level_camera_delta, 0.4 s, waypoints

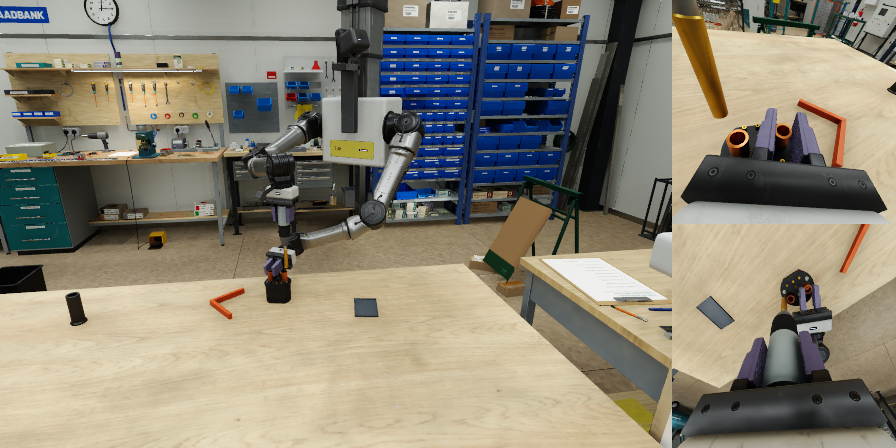R -175 381 1219, 0 100 0, -93 0 37, 37. L -231 578 1241, -36 18 -91, -93 0 37, 20. Base. Camera 689, 0 32 95, 100 1 0

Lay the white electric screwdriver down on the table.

R500499500500500500463 L499500499500500500515
